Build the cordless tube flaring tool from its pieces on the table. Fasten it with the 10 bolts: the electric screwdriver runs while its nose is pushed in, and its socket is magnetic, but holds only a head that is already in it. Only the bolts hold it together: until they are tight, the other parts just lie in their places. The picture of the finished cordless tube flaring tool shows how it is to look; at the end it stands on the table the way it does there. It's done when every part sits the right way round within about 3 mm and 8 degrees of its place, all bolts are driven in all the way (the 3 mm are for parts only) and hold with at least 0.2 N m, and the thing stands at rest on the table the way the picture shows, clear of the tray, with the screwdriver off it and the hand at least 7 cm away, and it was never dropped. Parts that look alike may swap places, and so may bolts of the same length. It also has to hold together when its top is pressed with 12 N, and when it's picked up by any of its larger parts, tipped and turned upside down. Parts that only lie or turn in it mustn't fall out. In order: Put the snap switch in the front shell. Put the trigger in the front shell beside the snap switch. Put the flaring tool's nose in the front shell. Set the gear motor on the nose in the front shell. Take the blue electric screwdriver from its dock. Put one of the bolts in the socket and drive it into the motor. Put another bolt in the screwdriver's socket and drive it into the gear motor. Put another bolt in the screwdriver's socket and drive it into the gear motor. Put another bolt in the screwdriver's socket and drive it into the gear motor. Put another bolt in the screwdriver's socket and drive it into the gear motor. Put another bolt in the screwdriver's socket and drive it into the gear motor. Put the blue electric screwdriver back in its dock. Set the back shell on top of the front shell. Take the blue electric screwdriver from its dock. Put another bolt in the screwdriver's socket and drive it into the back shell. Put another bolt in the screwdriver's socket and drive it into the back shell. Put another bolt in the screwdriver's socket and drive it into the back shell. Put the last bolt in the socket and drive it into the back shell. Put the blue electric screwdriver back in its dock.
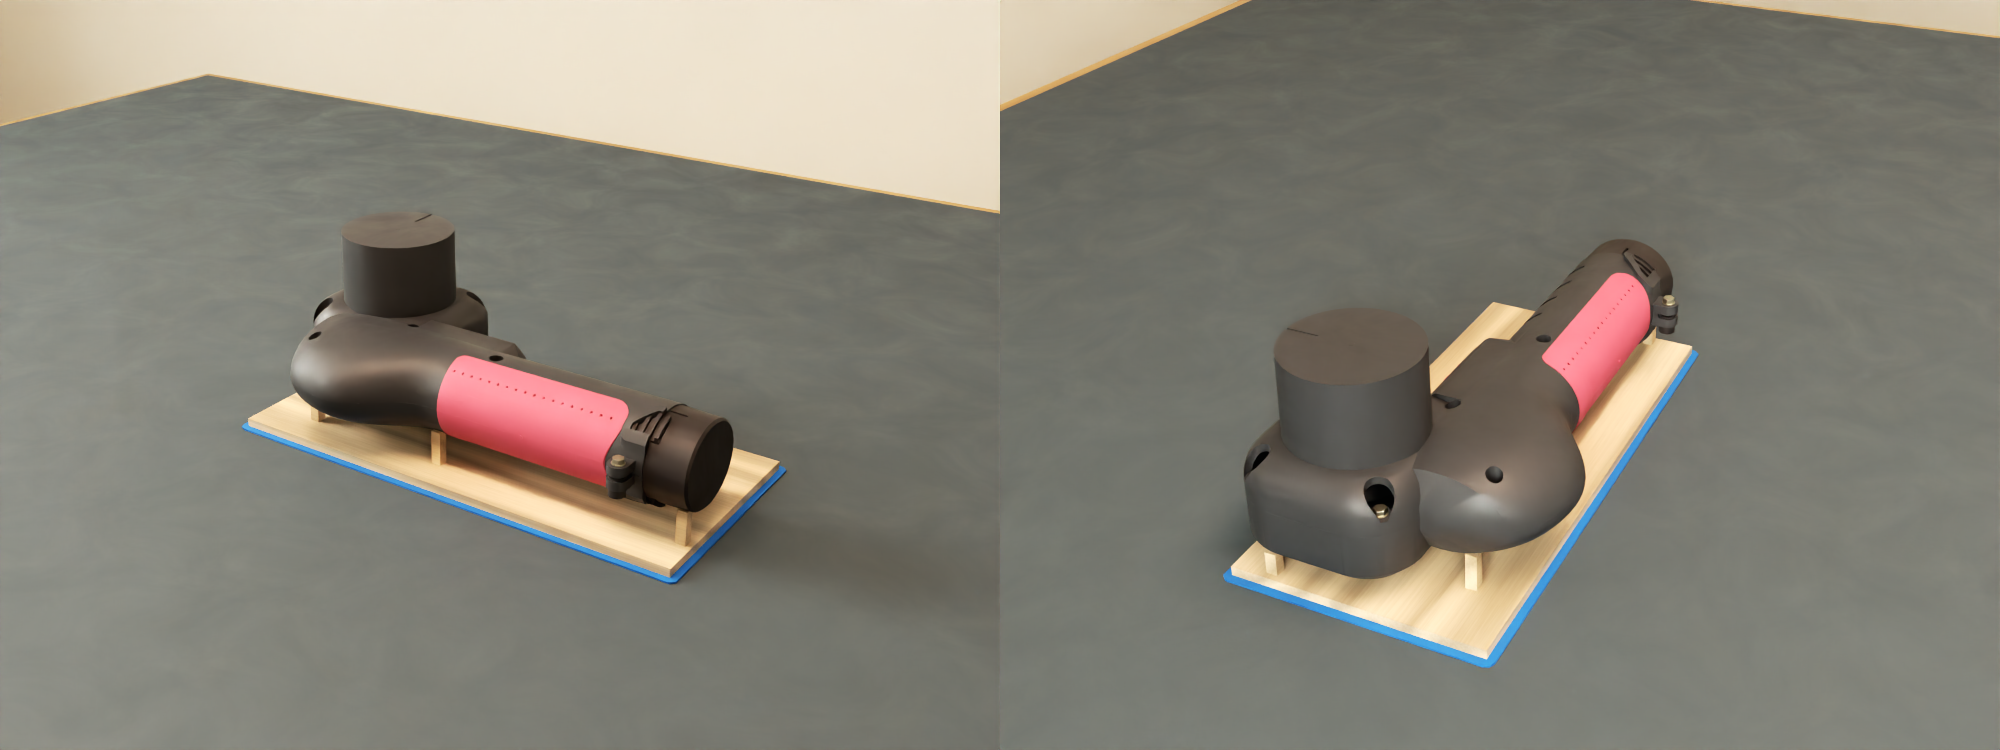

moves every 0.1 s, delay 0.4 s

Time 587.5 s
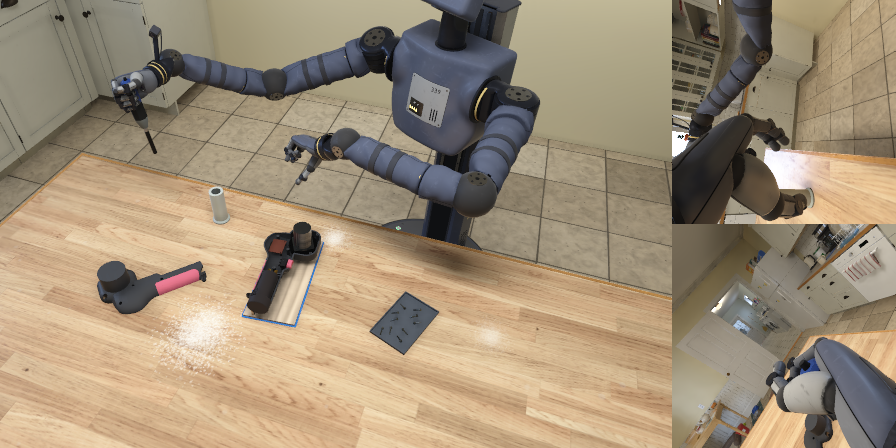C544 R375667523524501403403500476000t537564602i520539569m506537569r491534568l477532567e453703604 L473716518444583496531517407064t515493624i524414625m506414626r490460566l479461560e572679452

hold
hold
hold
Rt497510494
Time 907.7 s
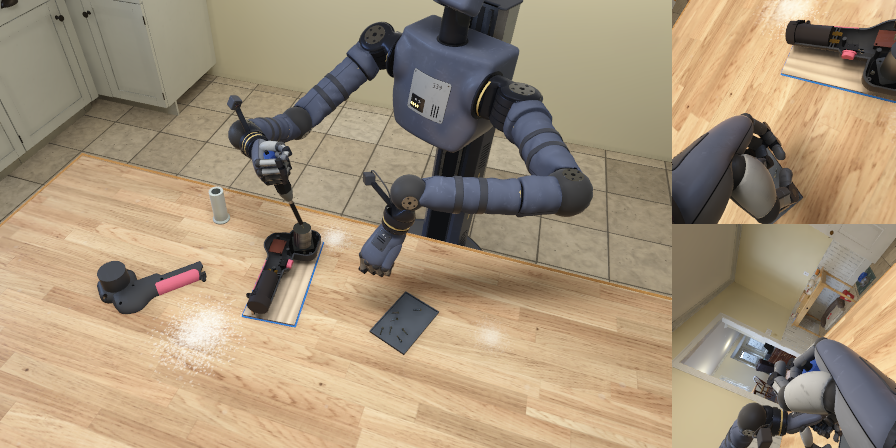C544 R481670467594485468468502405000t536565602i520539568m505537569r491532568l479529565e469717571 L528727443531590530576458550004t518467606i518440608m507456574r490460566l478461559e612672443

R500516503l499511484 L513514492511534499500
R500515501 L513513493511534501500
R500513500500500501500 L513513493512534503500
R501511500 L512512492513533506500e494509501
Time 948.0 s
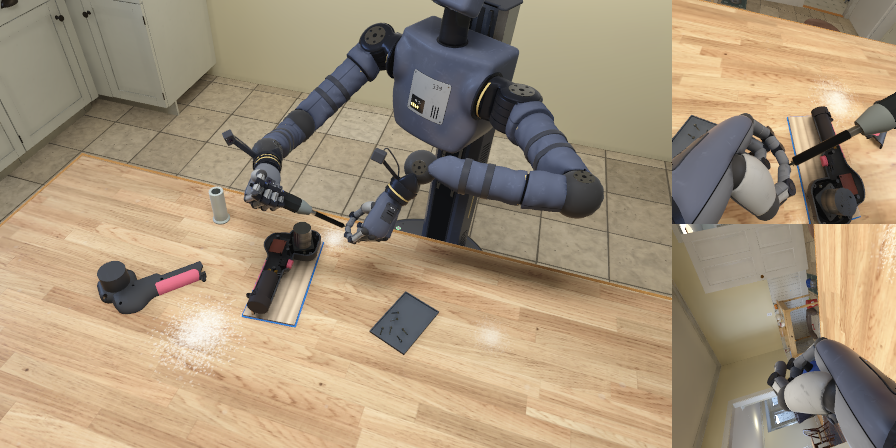C544 R467670444545440434460553425000t535565602i520539568m505537569r491532568l479529565e472717567 L506712457433567533515469594000t518461606i519449608m506455563r490457556l478458551e619672444

L501500501507504500500e505497501
L501500501499499500500
L500500502494497500500
L500500502495497500500
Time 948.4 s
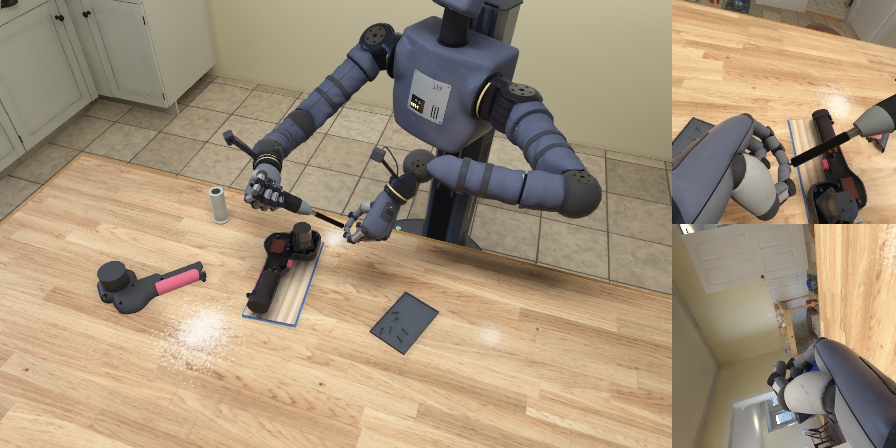C544 R467670444545440434459553425000t535565602i520539568m505537569r491532568l479529565e472717566 L505712457433567531514470594000t518461606i520449608m506455563r490457556l478458551e618672444

L500501501500500500500
L500502499506504500500
L500501499507504500500
Rm501507483 L500499500500500500500
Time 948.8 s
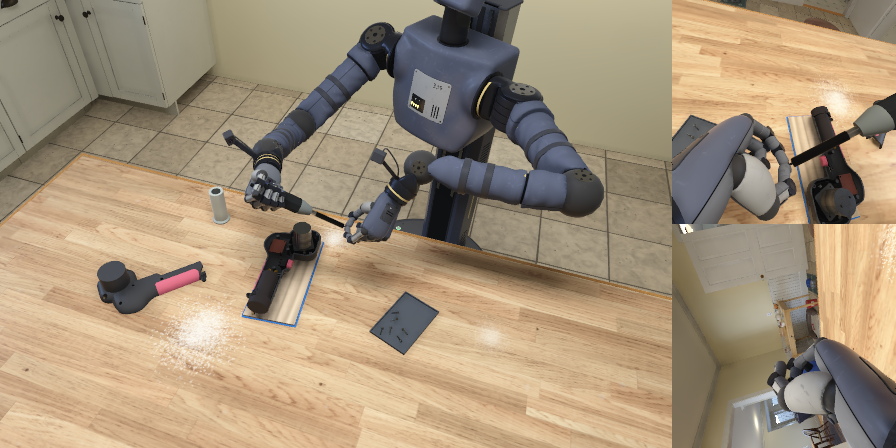C544 R467670444545440434460553425000t535565602i520539568m505537569r491532568l479529565e472716567 L505712457433567532514470594000t518461606i520449608m506455563r490457556l478458551e618671444

L500498501496498500500
L499498502497498500500
hold
hold
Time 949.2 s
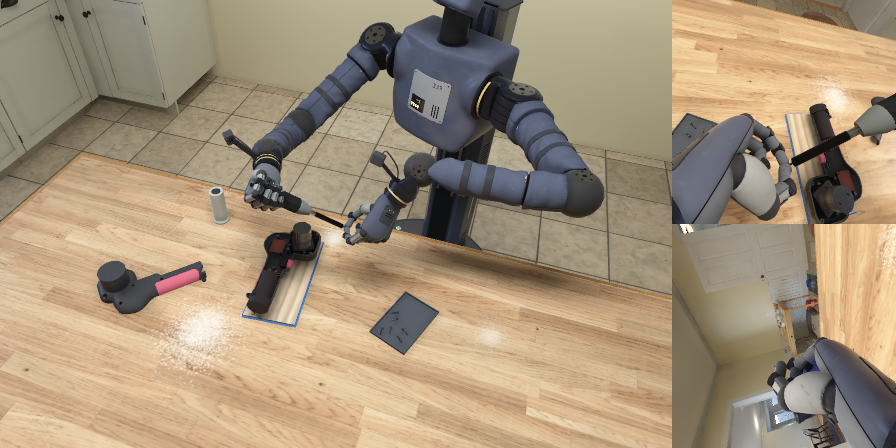C544 R467670444545441434459552425000t535565602i520539568m505537569r491532568l479529565e472716567 L505713457434565538518464592000t519461606i520449608m506455563r490457556l478458551e620672444

Rm500507484
Lt501486490
hold
hold
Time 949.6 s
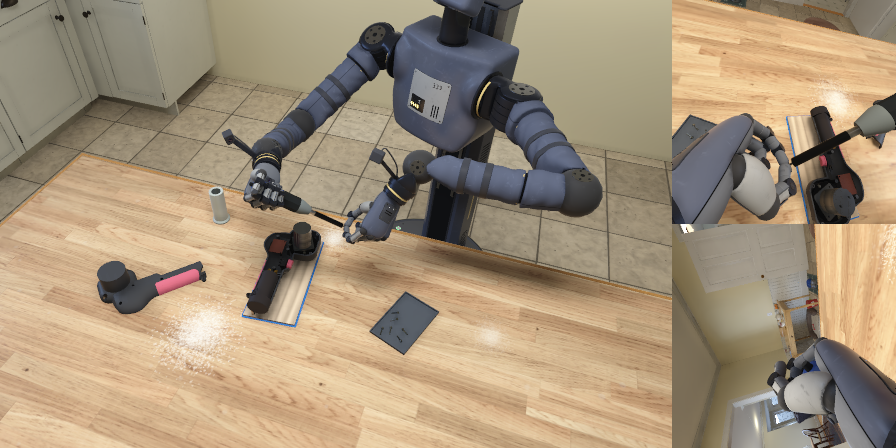C544 R467670444546441434459552425000t535565602i520539568m506537569r491532568l479529565e472716567 L505712457434567534515468593000t519461606i520449608m506455563r490457556l478458551e619671444

hold
hold
Rm499507484
Rt498508495
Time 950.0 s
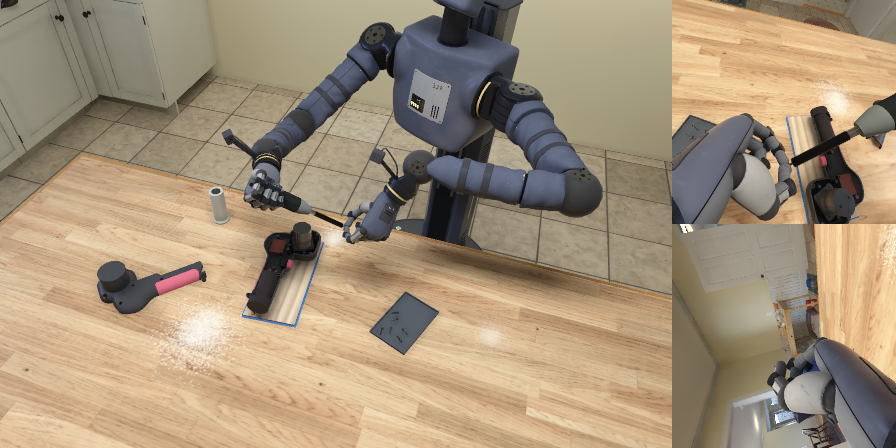C544 R467670444546441434459553425000t535565602i520539568m506537569r491532568l479529565e472716567 L505712457434567534515468594000t519461606i519449608m506455563r490457556l478458551e619671444

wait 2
L500500500t501487491i502511492
Lt501494496i501505497
Lt500501500i500500501
Lt500502500i500498500
L500500501t500503500i499497500
Lt500505500i499495500
Lt500506500i499491500m500501504r500501502l500501501
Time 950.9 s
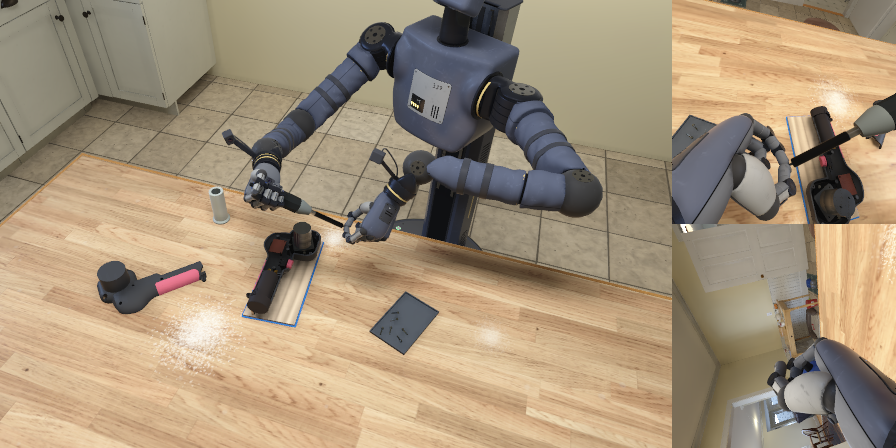C544 R467670444546441434459553425000t535565602i520539568m505537569r491532568l479529565e472716567 L505712457434567534515468594000t518461606i520449608m506455563r490457556l478458551e619671444

R500499500m500507483 Lt499503500i499493500m500501507r500502506l501502505
Lm500502507r500501505l501502504
Lm500500506r500501503l501502506
Lm500500502r500500502
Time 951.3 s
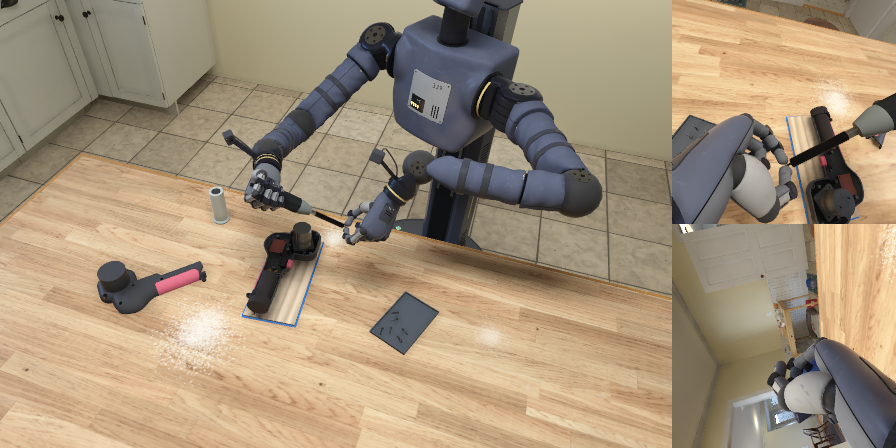C544 R467670444545440434460553425000t535565602i520539568m505537569r491532568l479529565e472716567 L505712457434567534515468594001t518466606i519444608m506456564r490457556l478458551e618671444

Lm500500502r500500502l500500504
Lm500500502r500500502l500500502
Lr500500502
Lr500500502
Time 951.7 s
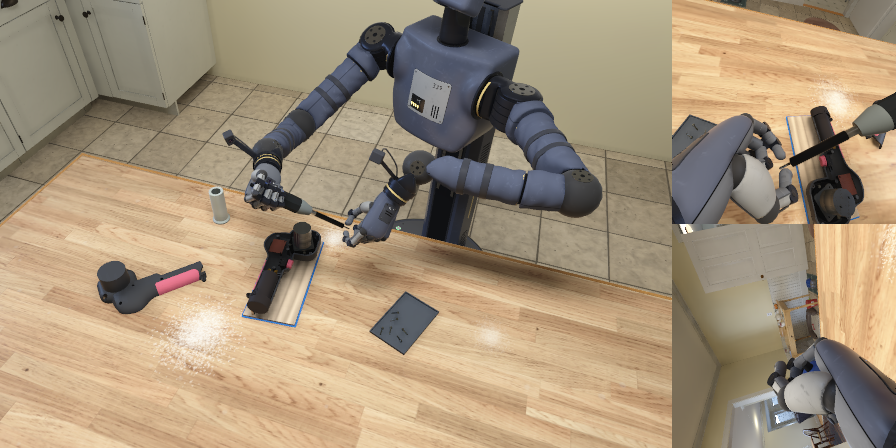C544 R467670444545440434460553425000t535565602i520539568m505537569r491532568l479529565e472716567 L505712457434567534515468593004t517467606i518439608m506457572r490459561l479461557e618671444

Lr500500502
hold
Lr500501501
Lr500501501
hold
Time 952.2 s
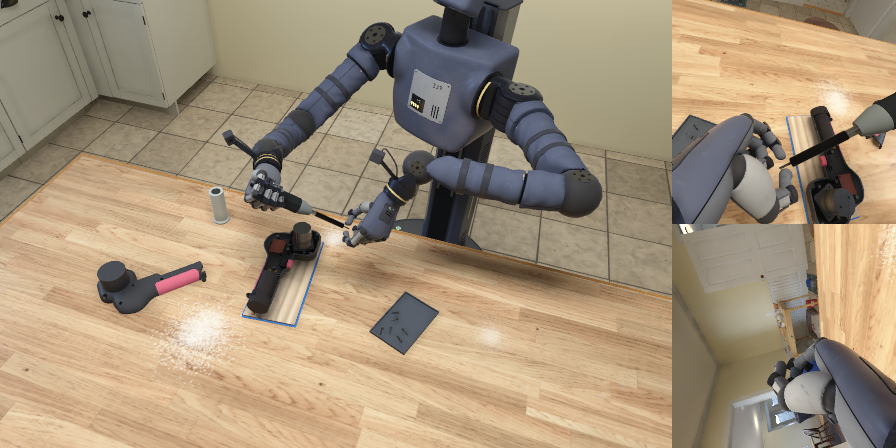C544 R467670444545440434460553425000t535565602i520539568m505537569r491532568l479529565e472716567 L505712457434567534515468593004t517467606i518439608m506457574r490460565l478461559e618671444

hold
Rt499508494
hold
Rl500511484
Rt498507495
hold
Rt498507496
hold
hold
hold
hold
Rt498507496
Rl499511485
hold
Rm501507484
hold
hold
Rm500507484
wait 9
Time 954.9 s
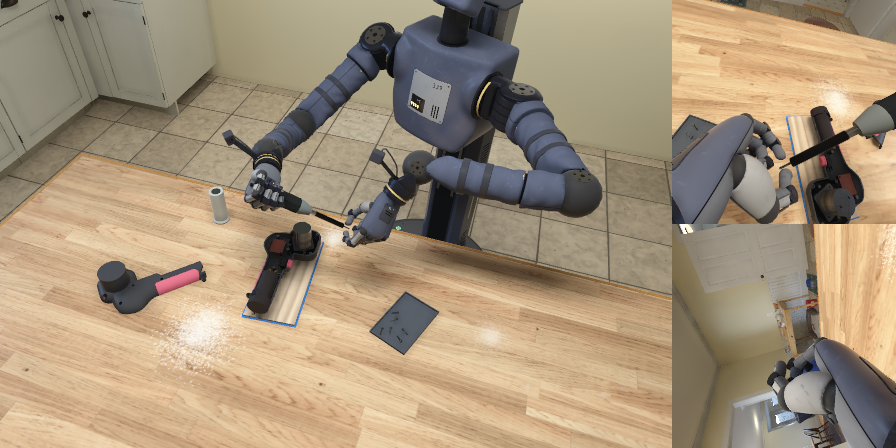C544 R467670444545440434460553425000t536565602i520539568m506537569r491532568l479529565e472716567 L505712457434567534515468593004t517467606i518439608m506457574r490460566l478461559e618671444

Rm499507484
hold
hold
hold
hold
hold
Rm500507484
Ri500506486
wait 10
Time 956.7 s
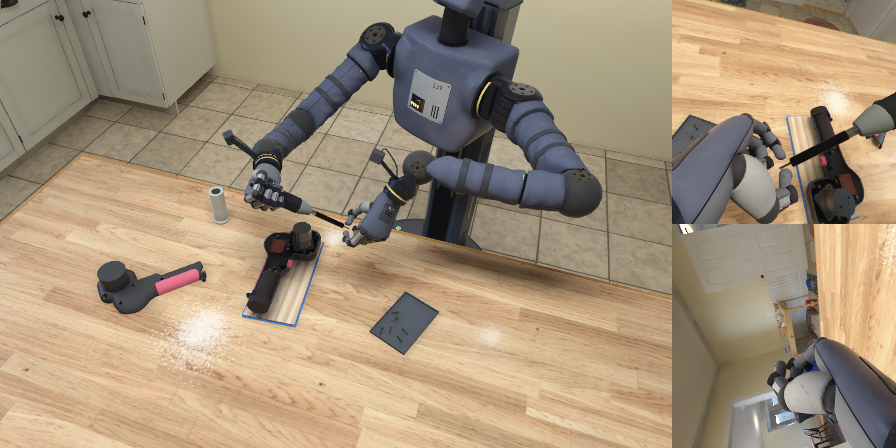C544 R467670444545440434460553425000t536565602i520539568m505537569r491532568l479529565e472716567 L505712457434567534515468593004t517467606i518439608m506457574r490460566l478461559e618671444

R498498501 L503499500
R494495502500499501500 L509499498
R497494506500498506500 L514501494498501499500
R510497513499497513500 L518507488496502496500
R522501519497496519500 L520514482493503494500
R530505523497494523500e496510517 L520521477491504492500e515501503
R534506524497494525500 L521526474489505491500
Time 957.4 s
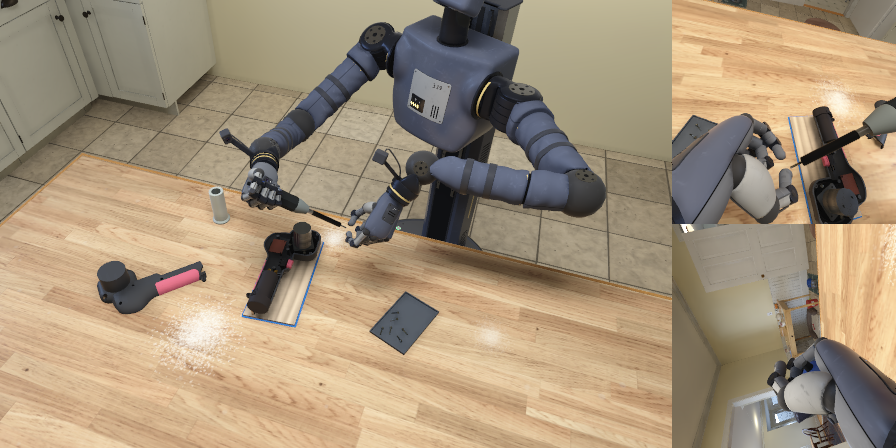C544 R466669445548442434459551424000t536565602i520539568m505537569r491532568l479529565e472716567 L508713456434568533516469594004t517467606i518439608m506457574r490460566l478461559e622672444

R536504526496493526500 L522527475489505490500
R537503527496493527500 L523527477489505490500
R536505527496493527500 L524527477488505490500
R535506526496493526500m501507484e492498517 L525527476488505490500
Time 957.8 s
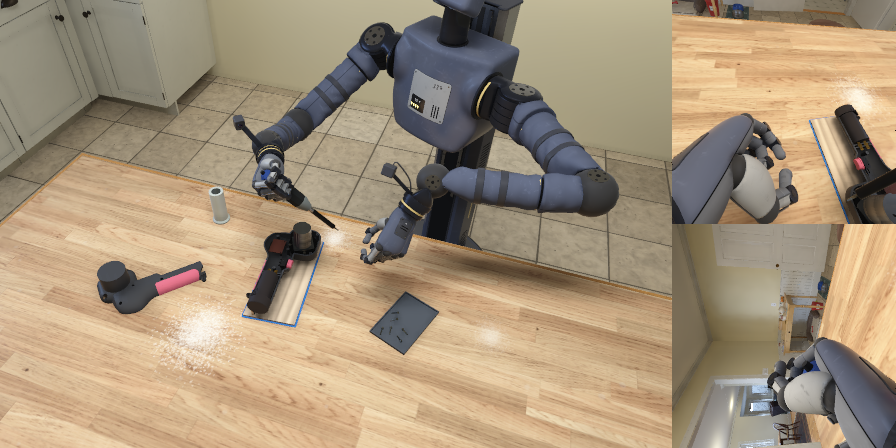C544 R478672455570459441450532419000t536565602i520539568m505537569r491532568l479529565e470720574 L518722446444579527518480596004t517467606i518439608m506457574r490460566l478461559e629673446

R533504524496494524500 L525529475489505490500
R527505520497495520500 L522528475489505491500
R518513514499496514500 L520525477489504491500e504502501
R510519507500498507500 L517521480491504492500
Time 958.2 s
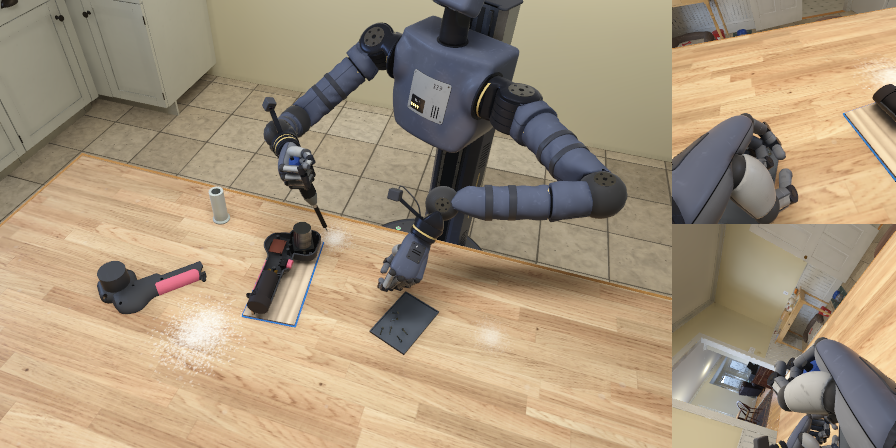C544 R493675465585483450451509413000t536565602i520539568m505537569r491532568l479529565e468721579 L527733436458589518523491597004t517467606i518439608m506457574r490460566l478461559e633675447

R504521502500499503500m500507484 L514517483492503494500
R502518500 L512513487494502495500
R501513500 L509508491496502496500
R501508500 L505505495498501498500
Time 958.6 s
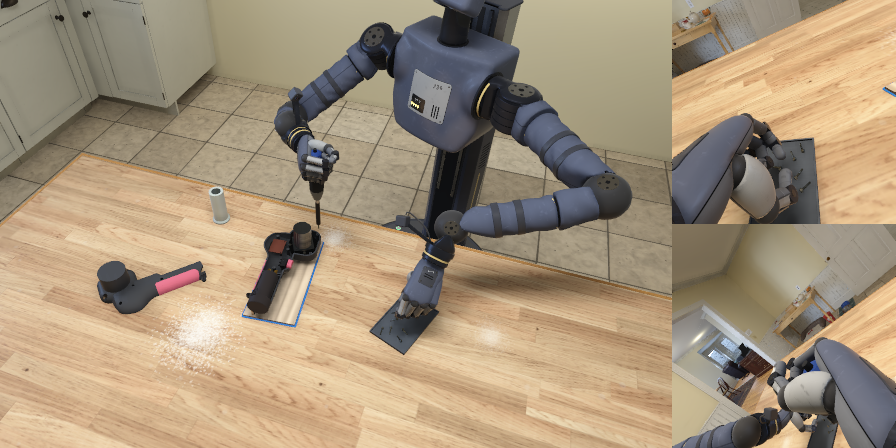C544 R503681473589504455456493411000t536565602i520539568m506537569r491532568l479529565e466722586 L538746424473596505531504595004t517467606i518439608m506457574r490460566l478461559e637677448

R500503501500500501500
Rl499511484 L500500500499500500500
Rm499507484
R500499500
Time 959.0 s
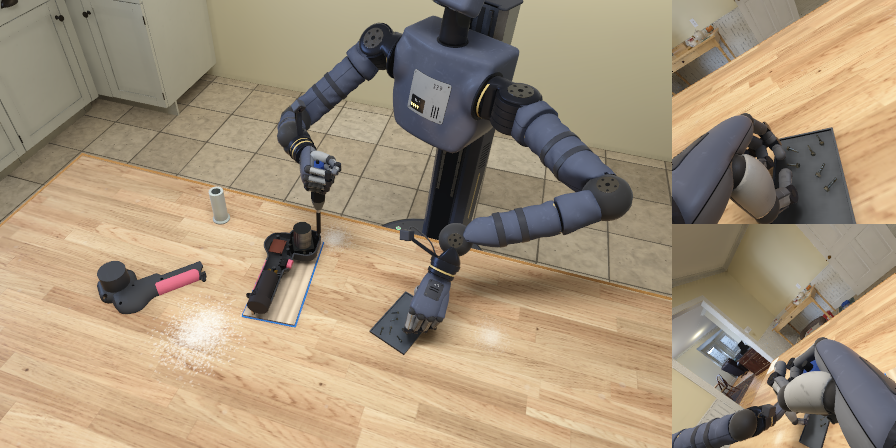C544 R504688473590504456456493410000t536565602i520539568m506537569r491532568l479529565e469726587 L542750419478598499534508594004t517467606i518439608m506457574r490460566l478461559e637678448

hold
hold
hold
hold
hold
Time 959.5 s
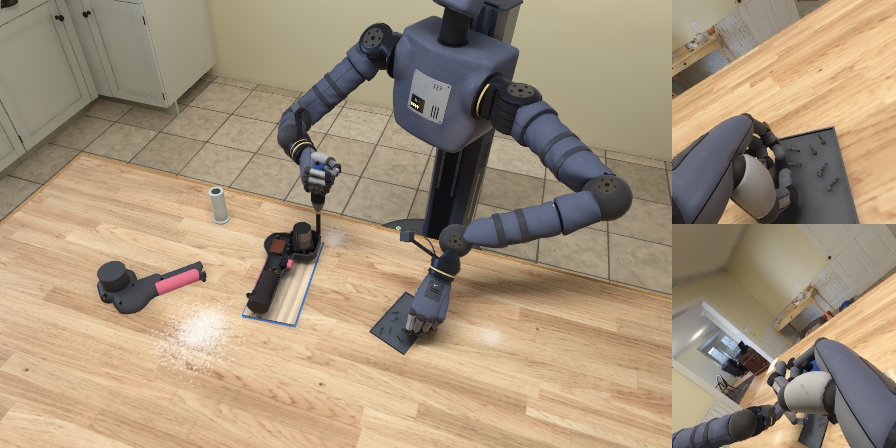C544 R504688473590504456456492410000t536565602i520539568m505537569r491532568l479528565e469726588 L542751419479598498534509594004t517467606i518439608m506457574r490460566l478461559e637678448

hold
Rm500507484
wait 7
Rl500511485
hold
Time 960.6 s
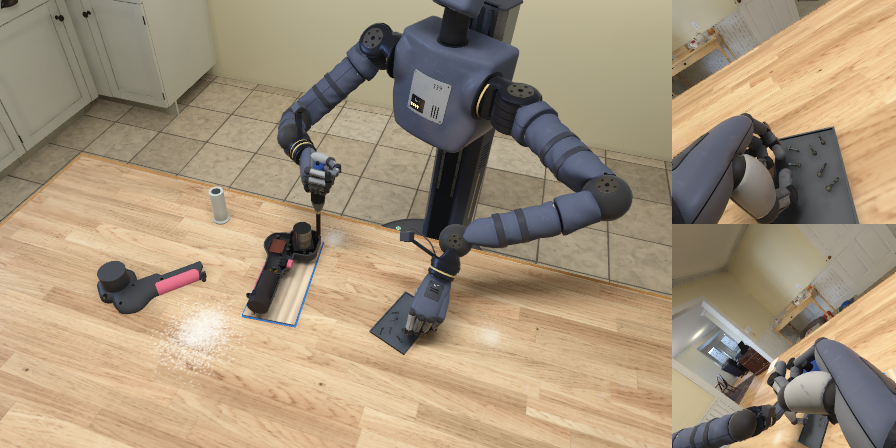C544 R504688473590504456456492410000t536565602i520539568m505537569r491532568l479528565e469726588 L542751419478598498534509594004t517467606i518439608m506457574r490460566l478461559e637678448

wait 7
Rm501507484
hold
hold
hold
hold
hold
Rm500507483
Rt498506496
hold
hold
hold
Rm499507484
hold
Rl499511485
hold
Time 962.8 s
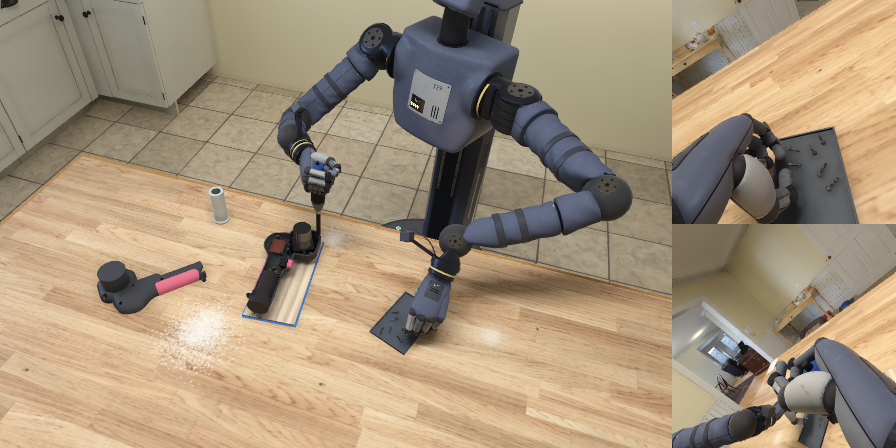C544 R504688473590504456456492410000t535565602i520539568m505537569r491532568l479529565e469726588 L542751419478598498534509594004t517467606i518439608m506457574r490460566l478461559e637678448

hold
hold
hold
hold
hold
Ri499506485m500507483
hold
hold
hold
hold
hold
Ri500506485
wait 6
Rm501507484
Rt498505497
hold
hold
hold
Rm500507484
hold
Rl500511484
hold
hold
hold
hold
hold
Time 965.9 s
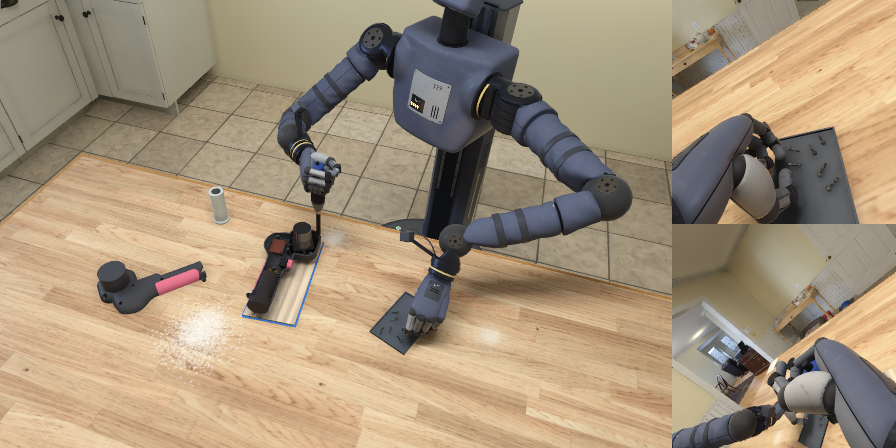C544 R504688473590504456456492410000t535565602i520539568m506537569r491532568l479529565e469726588 L542751419478598498534509594004t517467606i518439608m506457574r490460566l478461559e637678448

Rm499507484
hold
hold
hold
Rl499511485
hold
hold
Rm500507484
hold
Rt499505497i501506486
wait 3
Ri500506486 Lt500499500
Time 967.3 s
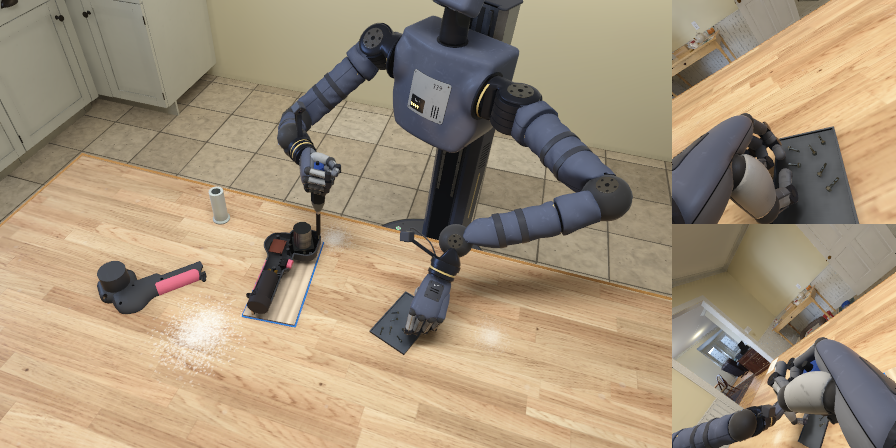C544 R504688473590504456456492410000t535565602i520539568m505537569r491532568l479529565e469726588 L542751419478598498534509594004t517467606i518439608m506457574r490460566l478461559e637678448

R498501501 L499501499500503500500
R495503501 L498502497500508500500
R494504500 L499504496500513500500
R496504500 L499506496500517500500
R499502500 L498506497501519499500
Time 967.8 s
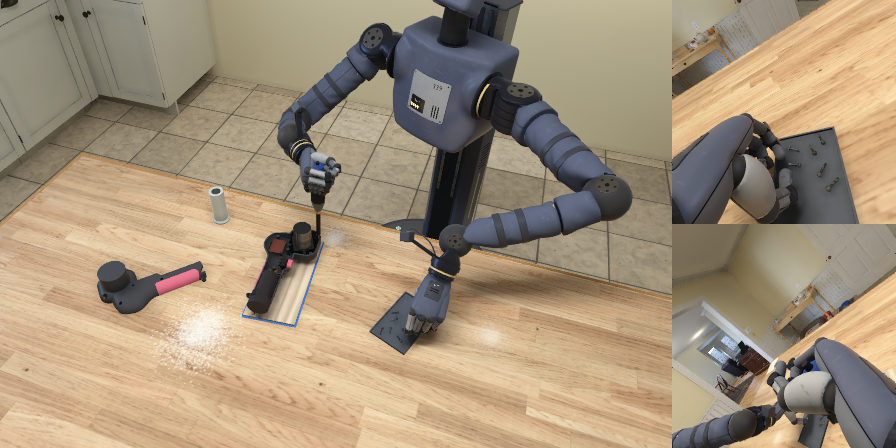C544 R504688473590504456456492410000t536565602i521539568m505537569r491532568l479529565e469726588 L542751419478598498534509593004t517467606i518439608m506457574r490460566l478461559e637678448

Rt498506497i499506486 L497505498500518499500
L498506498500514500500
L499507498500509501500
L500507499500504501500
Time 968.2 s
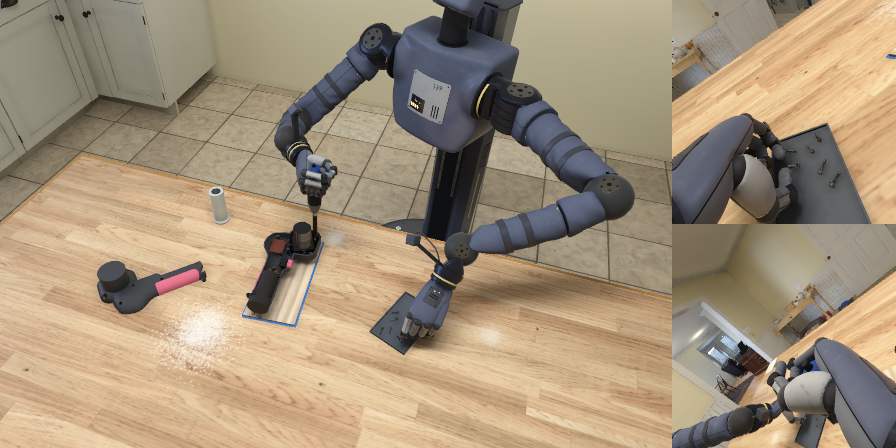C544 R502690473590504456456492410000t536565602i521539568m505537569r491532568l479529565e469727588 L541753417479598503554508584003t517466606i518439608m506457574r490460566l478461559e639678449

L500508500500501500500e496499498
L500505500
Rt498506496 Lt500501501
hold
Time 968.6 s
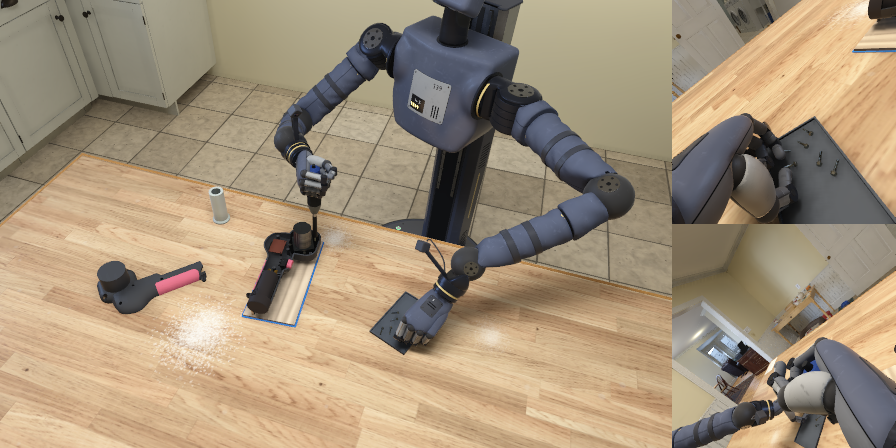C544 R502690473590504456456492410000t536565603i520539568m505537569r491532568l479529565e469727588 L541756416480598507568508573003t517466606i518439608m506457574r490460566l478461559e638678449

Lt500501502
hold
Lt500502502
hold
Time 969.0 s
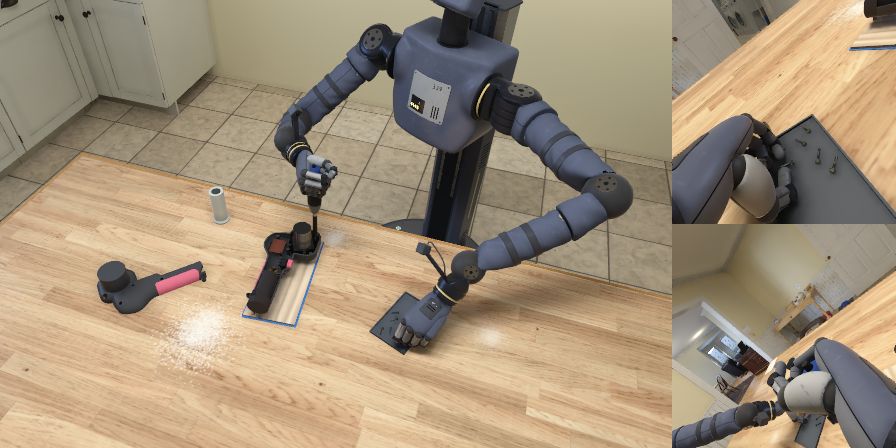C544 R502690473590504456456492410000t536565602i520539568m505537569r491532568l479529565e469727588 L540757416480598507568508572003t517466605i518439608m506457574r490460566l478461559e637677448

Lt500502502
hold
hold
hold
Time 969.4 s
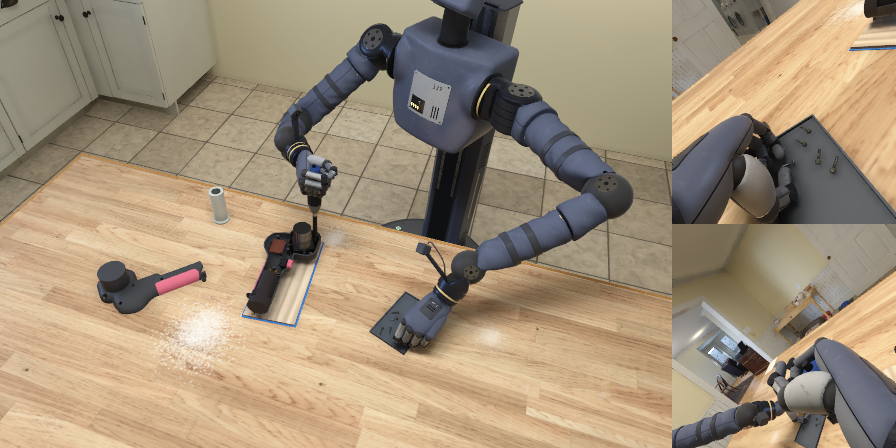C544 R502690473590504456456492410000t536565602i520539568m505537569r491532568l479529565e469727588 L540757416480598507568508572003t518466606i518439608m506457574r490460566l478461559e637677448

Rm500507483 Lt500502503
hold
hold
hold
Ri500506485 Lt500503502
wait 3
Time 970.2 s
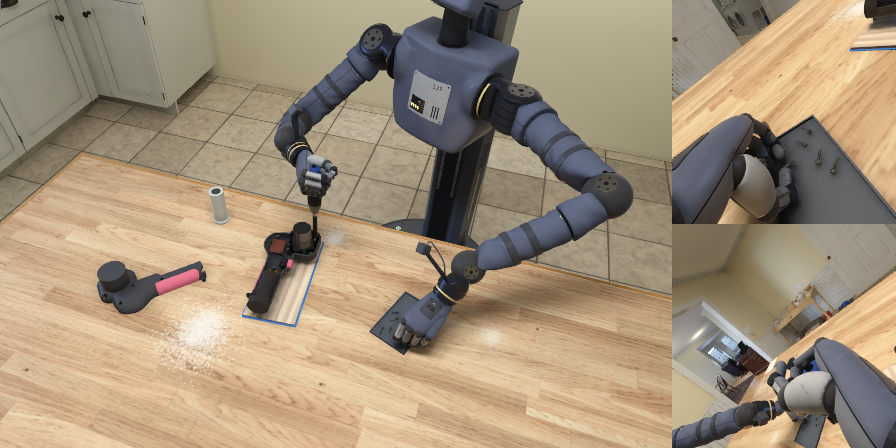C544 R502690473590504456456492410000t536565602i520539568m505537569r491532568l479529565e469727588 L540757416480598507569508572003t517466607i518439608m506457574r490460566l478461559e637677448

Rt498506496
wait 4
Rt499506496
hold
Rl500511484
R500500500
R500501500m500507484
R500502499
R500502498
Lt500503501
R500501500t498506497
R500500501i500506486
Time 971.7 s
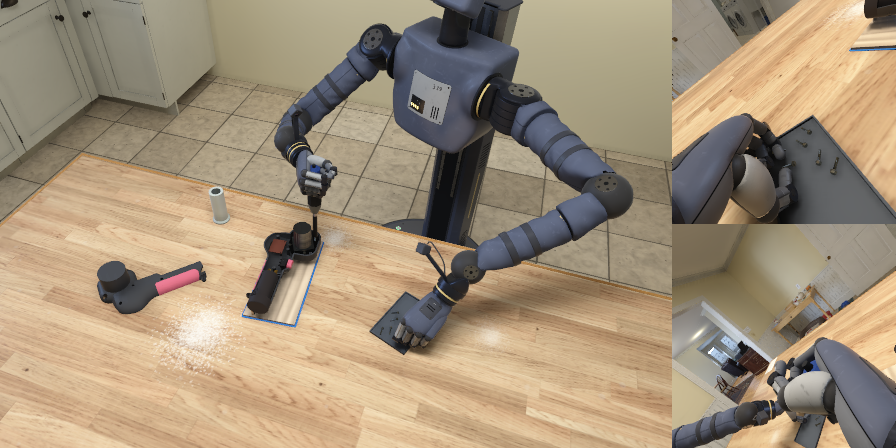C544 R502690474590504456456492410000t536565602i520539568m505537569r491532568l479529565e469727588 L540757416480598507569508572003t517466607i518439608m506457574r490460566l478461559e637677448

Rl499511485
R500500501 Lt500502501
R499500501
R498500500
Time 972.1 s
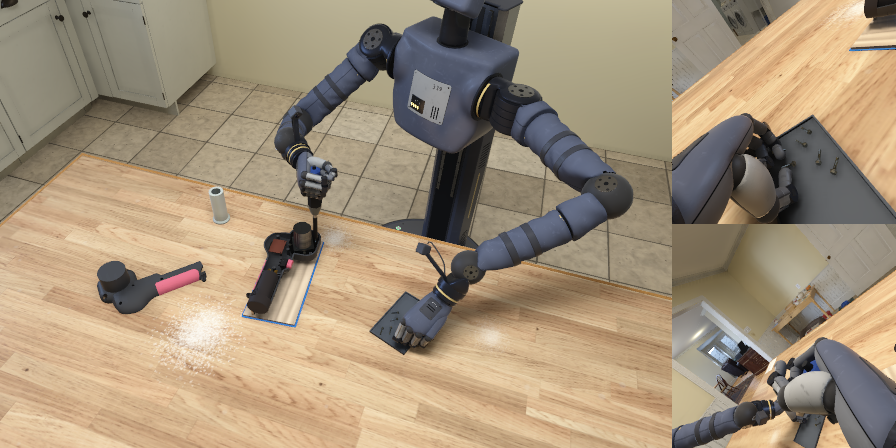C544 R502691473590504456456492410000t536565602i520539568m506537569r491532568l479529565e469728588 L540757416481598507568508572003t518467606i518439608m506457574r490460566l478461559e637677448

R498500498 Lt500502500
R500500498 Li500501499
R501500498 Lt500501500
R502500499
